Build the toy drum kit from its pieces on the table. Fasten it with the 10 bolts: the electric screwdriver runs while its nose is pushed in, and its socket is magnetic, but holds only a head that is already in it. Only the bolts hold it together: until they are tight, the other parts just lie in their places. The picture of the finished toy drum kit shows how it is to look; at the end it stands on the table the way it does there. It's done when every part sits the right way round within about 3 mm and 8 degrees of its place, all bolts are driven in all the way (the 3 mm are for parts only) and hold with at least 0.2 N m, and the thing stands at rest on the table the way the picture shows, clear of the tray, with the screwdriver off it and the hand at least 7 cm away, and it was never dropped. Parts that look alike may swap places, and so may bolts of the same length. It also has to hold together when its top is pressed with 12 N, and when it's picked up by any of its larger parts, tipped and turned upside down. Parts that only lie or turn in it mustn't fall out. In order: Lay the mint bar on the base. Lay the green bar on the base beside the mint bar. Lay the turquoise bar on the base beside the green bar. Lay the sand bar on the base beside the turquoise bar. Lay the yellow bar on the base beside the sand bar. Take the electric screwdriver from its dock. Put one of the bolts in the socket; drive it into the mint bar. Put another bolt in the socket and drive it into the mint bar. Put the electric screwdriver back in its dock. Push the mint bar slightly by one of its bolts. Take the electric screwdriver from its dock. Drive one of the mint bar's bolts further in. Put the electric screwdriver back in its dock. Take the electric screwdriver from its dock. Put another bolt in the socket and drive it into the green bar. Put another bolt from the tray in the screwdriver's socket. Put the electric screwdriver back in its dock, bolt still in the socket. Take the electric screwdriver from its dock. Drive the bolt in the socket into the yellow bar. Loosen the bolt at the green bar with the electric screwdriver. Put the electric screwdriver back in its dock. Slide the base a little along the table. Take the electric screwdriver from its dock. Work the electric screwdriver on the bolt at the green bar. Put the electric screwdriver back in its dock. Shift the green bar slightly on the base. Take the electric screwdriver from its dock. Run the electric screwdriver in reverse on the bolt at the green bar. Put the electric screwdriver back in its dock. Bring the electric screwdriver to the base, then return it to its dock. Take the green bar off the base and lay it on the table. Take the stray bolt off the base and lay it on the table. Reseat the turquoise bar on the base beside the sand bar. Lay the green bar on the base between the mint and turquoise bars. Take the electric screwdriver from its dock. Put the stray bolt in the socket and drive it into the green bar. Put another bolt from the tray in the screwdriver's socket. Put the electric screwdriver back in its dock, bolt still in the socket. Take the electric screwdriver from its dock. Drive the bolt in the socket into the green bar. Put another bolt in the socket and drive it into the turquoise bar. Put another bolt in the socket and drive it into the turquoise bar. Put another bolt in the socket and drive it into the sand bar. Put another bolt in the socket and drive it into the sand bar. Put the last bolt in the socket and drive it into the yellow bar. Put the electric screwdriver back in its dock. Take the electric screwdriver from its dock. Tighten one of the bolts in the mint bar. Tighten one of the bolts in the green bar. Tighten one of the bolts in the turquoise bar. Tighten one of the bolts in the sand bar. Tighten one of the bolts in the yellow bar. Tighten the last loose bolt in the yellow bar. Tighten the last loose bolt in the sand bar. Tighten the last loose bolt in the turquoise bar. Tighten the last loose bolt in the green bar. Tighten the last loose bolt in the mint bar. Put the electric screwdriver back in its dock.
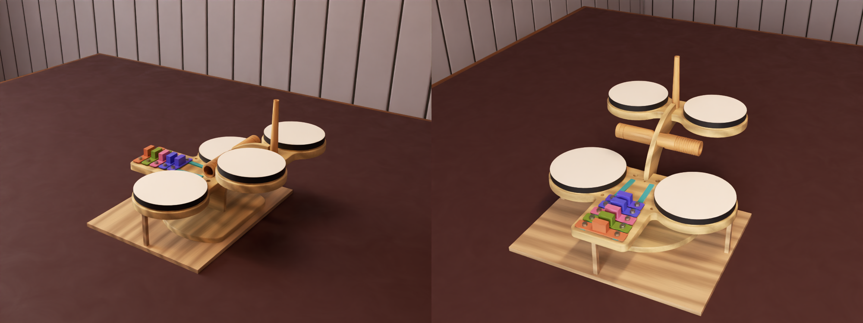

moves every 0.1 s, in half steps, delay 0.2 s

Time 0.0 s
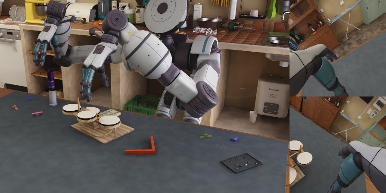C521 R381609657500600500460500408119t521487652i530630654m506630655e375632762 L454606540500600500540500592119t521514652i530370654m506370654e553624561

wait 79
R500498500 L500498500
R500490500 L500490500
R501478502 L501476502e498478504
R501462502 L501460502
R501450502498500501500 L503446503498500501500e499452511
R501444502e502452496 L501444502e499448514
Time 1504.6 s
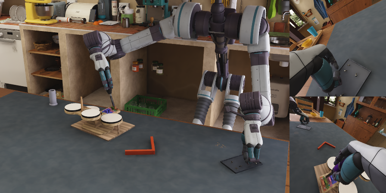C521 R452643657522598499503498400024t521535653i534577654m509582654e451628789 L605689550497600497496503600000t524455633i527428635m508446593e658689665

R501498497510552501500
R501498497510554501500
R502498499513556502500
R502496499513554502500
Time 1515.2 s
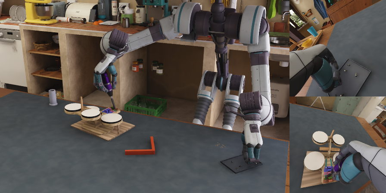C521 R453646655521598501409519462024t522535653i534578654m509582654e448627773 L605689550497600497496503600000t524455633i527428635m508446593e658689665

hold
hold
Rt501522493m500486494
hold
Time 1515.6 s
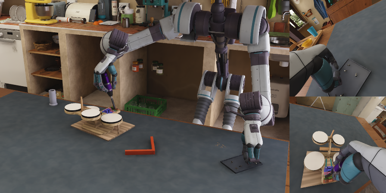C521 R453646655521598501409519462024t522535653i533578654m509582654e448627773 L605689550497600497496503600000t524455633i527428635m508446593e658689665

hold
hold
Rt501523493
hold
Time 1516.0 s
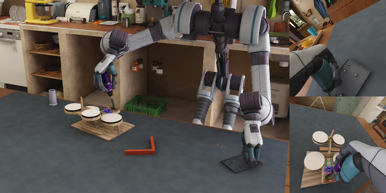C521 R453646655521598501409519462024t522535653i533578654m509582654e448627773 L605689550497600497496503600000t524455633i527428635m508446593e658689665

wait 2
R498498501
R497500502
hold
R501502502
hold
R500502500
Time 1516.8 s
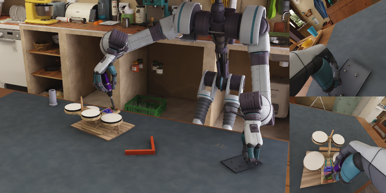C521 R453647656521598501409519462024t522535653i533578654m509582654e448627773 L605689550497600497496503600000t524455633i527428635m508446593e658689665

R500500500
R500502500500498500500
R503502501497486499500
R503502501494474501500
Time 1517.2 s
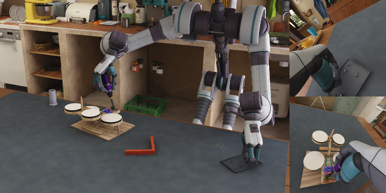C521 R453647656521598501410519462024t522535653i533578654m509582654e448627773 L605689550497600497496503600000t524455633i527428635m508446593e658689665

R501502502493466500500
R501502502492466498500
R499502503490466499500
R501500502491466501500m499485494
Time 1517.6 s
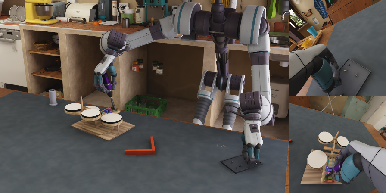C521 R453647656521598501422517440024t522535653i533578654m509582654e448624780 L605689550497600497496503600000t524455633i527428635m508446593e658689665

R500500500491466501500
R500500500492466498500
R498500501492466498500
R500500500491466501500t501524493
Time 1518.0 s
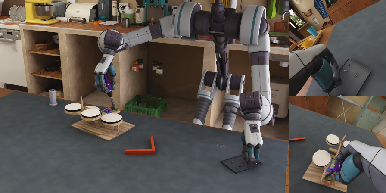C521 R453647656520598500437513424024t522535653i533578654m509582654e448620788 L605689550496600497496503600000t524455633i527428635m508446593e658689665

R500500500491466501500
R500500500492466498500
R500500500492466498500
R501500502490468499500
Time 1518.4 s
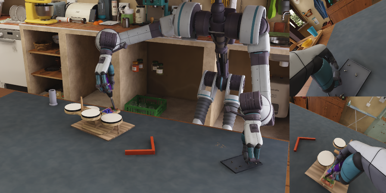C521 R453647656521598500461508408024t521536653i533578654m509582654e448617792 L605689550497600497496503600000t524455633i527428635m508446593e658689665

R501500502491468501500
R498500501493466500500
R497500499492466498500
R499500498492466498500i499492498
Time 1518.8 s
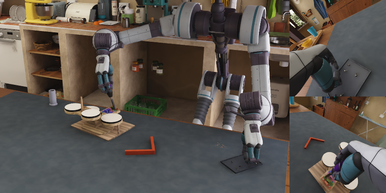C521 R453647656520598499484502401024t521535653i533578654m509582654e448617794 L605689550497600497496503600000t524455633i527428635m508446593e658689665

R500500500493466500500t501523493
R502500499493466500500
R502500499493468500500
R500500500493468500500
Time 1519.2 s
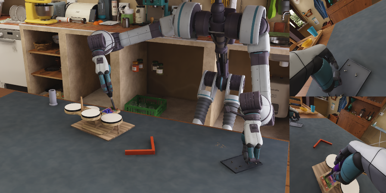C521 R453647656521598498506497400024t521535653i533578654m509582654e449620792 L605689550497600497496503600000t524455633i527428635m508446593e658689665

R501500502493466500500
R500500500493466500500t501522493m500486494
R500502500493466500500
R500500500493466500500
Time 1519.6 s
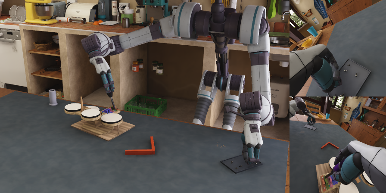C521 R453647656521598498530492405024t521535653i534578654m509582654e449624788 L605689550497600497496503600000t524455633i527428635m508446593e658689665

R500500500493466500500i499493498
R500500500493466500500
R500500500493466500500
R500500500493466500500
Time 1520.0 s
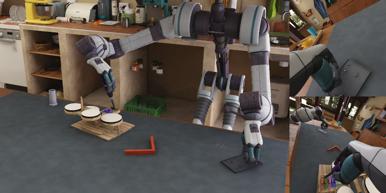C521 R453647656522598497552486416024t521535653i534578654m509582654e450629782 L605689550497600497496503600000t524455633i527428635m508446593e658689665

R500500500493466500500
R500500500493466500500
R500500500493466500500
R500500500496470500500
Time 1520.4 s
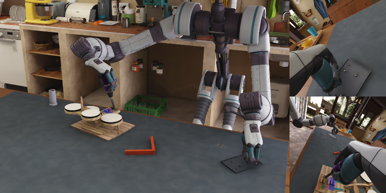C521 R453647656523597497571481433024t521535653i534578654m509582654e450632774 L605689550497600497496503600000t524455633i527428635m508446593e658689665

R502500499498482501500
R502500499500492500500t501523493
hold
R500500500500500500500
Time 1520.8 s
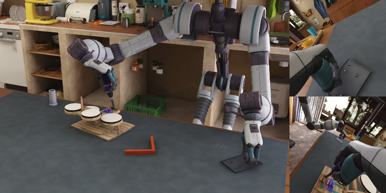C521 R453647656523597498581480444024t521535653i534578654m509582654e450633768 L605689550497600497496503600000t524455633i527428635m508446593e658689665

hold
hold
Re519538481
hold
hold
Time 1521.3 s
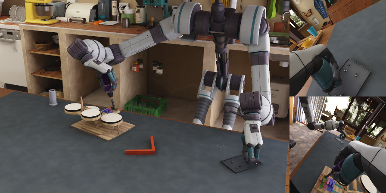C521 R453647656523597498581480445024t521535653i534578654m509582654e452635767 L605688550497600497496503600000t524455633i527428635m508446593e658689665

hold
hold
hold
hold
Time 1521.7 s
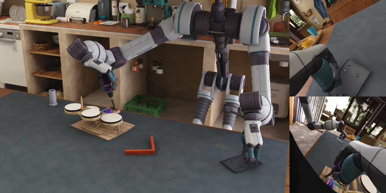C521 R453647656523597498581480444024t521535653i534578654m509582654e453638766 L605689550497600497496503600000t524455633i527428635m508446593e658689665

hold
hold
hold
hold
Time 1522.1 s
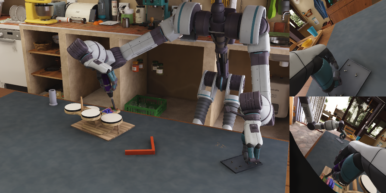C521 R453647656523597498581480444024t521535653i534578654m509582654e453638766 L605689550497600497496503600000t524455633i527428635m508446593e658689665

hold
R498500501
R498498501500504500500
R500496500503510501500t502523493
R500496500500504500500
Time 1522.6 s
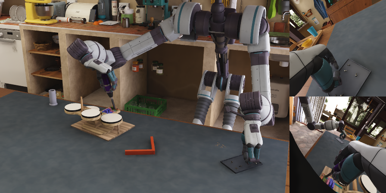C521 R453647656523597498580480444024t521535653i534578654m509582654e453638766 L605689550497600497496503600000t524455633i527428635m508446593e658689665

R500496500497492499500
R500496500500496500500t501523493
R502496499503510501500
R500494500500506500500
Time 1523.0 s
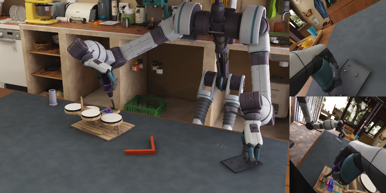C521 R453647656523597497580479444024t522535653i534578654m509582654e453638766 L605688550497600497496503600000t524455633i527428635m508446593e658689665

R499494503497492499500
R500496500498494501500
R499498498503508501500
R500496500502506499500
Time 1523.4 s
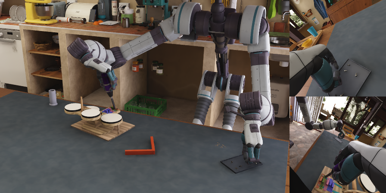C521 R453646656523597498580480444024t522535653i534578654m509582654e453637766 L605689550497600497496503600000t524455633i527428635m508446593e658689665

R499494503497494499500
R501496502498496501500
R500496500503508501500
hold
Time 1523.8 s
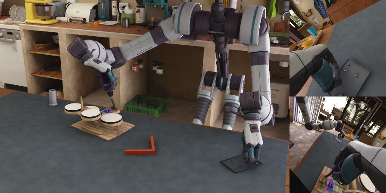C521 R453646656523597497580479443024t522535653i534578654m509582654e453637766 L605688550497600497496503600000t524455633i527428635m508446593e658689665

R500496500500500500500
R500498500498496501500
hold
R500498500500498500500
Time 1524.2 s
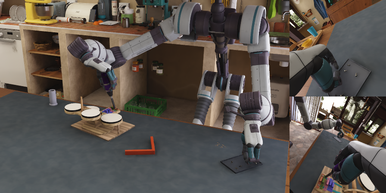C521 R453646656523597498578480441024t522535653i534578654m509582654e452637767 L605688550497600497496503600000t524455633i527428635m508446593e658689665

hold
hold
hold
hold
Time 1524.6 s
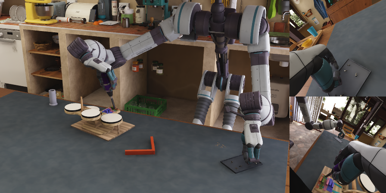C521 R453646656523597498579480442024t522535653i534578654m509582654e452637766 L605689550497600497496503600000t524455633i527428635m508446593e658689665

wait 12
R500496500500502500500
R498494501502510499500
R499494503503520501500
R499492503506534501500
R500488504508544502500
R500486504508552502500
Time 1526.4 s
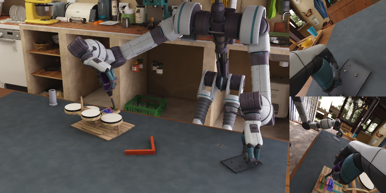C521 R453645656523597497572481434024t522535653i534578654m509582654e452636771 L605689550497600497496503600000t524455633i527428635m508446593e658689665

R499486503508554502500
R499490503510554501500
R500492500510552501500
R502494499512554500500
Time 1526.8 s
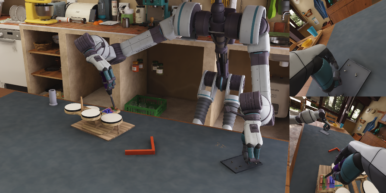C521 R452643657520598497539489409024t522535653i534578654m509582654e452632783 L605689550496600497496503600000t524455633i527428635m508446593e658689665

R501494497512556500500
R501494497513558502500
R502494499511556503500
R502496499510554501500
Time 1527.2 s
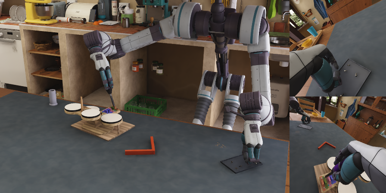C521 R452643657520598498506497400024t522535653i534578654m509582654e451626790 L605689550497600497496503600000t524455633i527428635m508446593e658689665

R501498497510552501500
R501498497513554502500
R501496497513556502500
R502496496513554502500
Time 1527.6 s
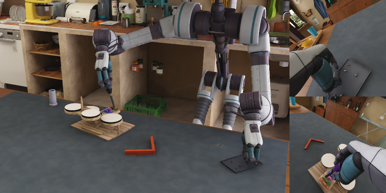C521 R452642656519598499467505406024t522535653i534578654m509582654e449623790 L605689550497600497496503600000t524455633i527428635m508446593e658689665

R502498496513552502500
R501498497513554502500
R501498497513554502500
R500496496513550502500
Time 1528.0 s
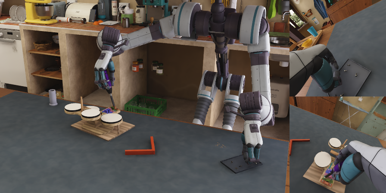C521 R453642656519598501434513426024t522535653i534578654m509582654e449625782 L605689550497600497496503600000t524455633i527428635m508446593e658689665

R500496496513544502500e493502443
R501496497510534501500e486478462
R502496499507524500500e486472478
hold
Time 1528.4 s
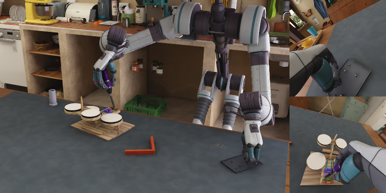C521 R452642655519598501411518457024t522535653i534578654m509582654e447626772 L605689550497600497496503600000t524455633i527428635m508446593e658689665

hold
hold
hold
hold
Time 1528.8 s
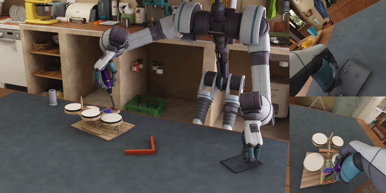C521 R453642655520598502410519462024t522535653i534578654m509582654e447624771 L605689550497600497496503600000t524455633i527428635m508446593e658689665

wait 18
Rm499486494
hold
hold
R501502502
R502508503
R502512503
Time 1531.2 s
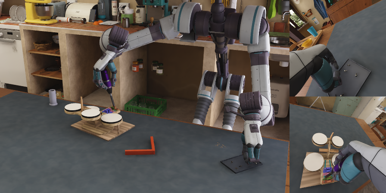C521 R453642655520598502410519462024t522535653i534578654m509582654e447624771 L605689550497600497496503600000t524455633i527428635m508446593e658689665

R501512502
R502512499
R500508500
R501504502
